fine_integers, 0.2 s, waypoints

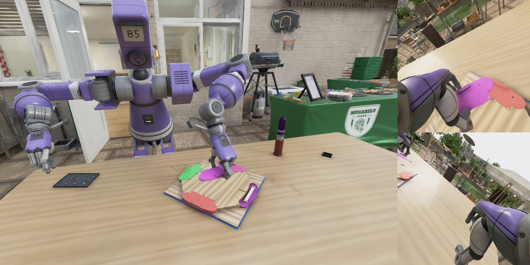R 427 -303 139, 24 9 -97, 91 32 25, 37, tips 15 11 114, 15 83 114, 6 44 74, -10 40 66. L 520 263 100, -15 -8 -99, -92 -36 17, 29, tips 16 -16 110, 16 -77 110, 6 -45 62, -10 -44 55. Base. Camera 1045 99 464, -92 17 -36, 19 98 -3
42707,-30308,13939,17242,24328,3140,3721,1488,1092,11353,1476,8259,11437,626,4366,7419,-1019,4037,6633,52029,26314,9993,24653,-16854,-1207,2943,1566,-1644,11001,1604,-7674,11006,643,-4500,6235,-1013,-4354,5541,0,0,0

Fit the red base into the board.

42638,-30396,13918,17340,24298,3045,3667,1498,1111,11358,1475,8264,11432,626,4363,7351,-1017,4037,6643,52221,27295,7993,25720,-14963,-1224,1334,1642,-2871,10756,1748,-6581,10793,641,-4503,6227,-1011,-4357,5534,21,-59,0
